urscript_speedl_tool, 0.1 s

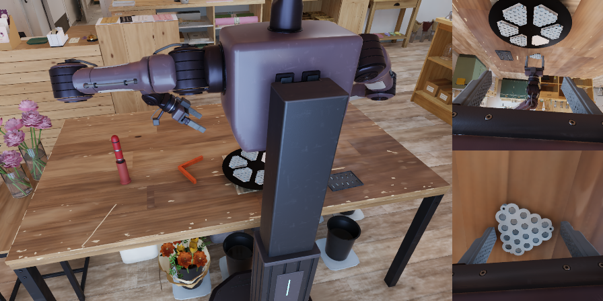R 408 867 1208, 1 100 0, 42 0 -91, 92. L -106 600 1046, 75 64 15, -20 1 98, 100. Base. Camera 1644, -1 58 82, 100 1 0

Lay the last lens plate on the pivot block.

speedl(in_tool([-0.002, -0.005, 0.010, 0.00, 0.00, 0.00]), a=5) # right
rq_move(43) # right
speedl(in_tool([0.000, 0.000, 0.000, 0.00, 0.00, 0.00]), a=5) # left
rq_move(24) # left
set_base([0.000, 0.000, 0.00])
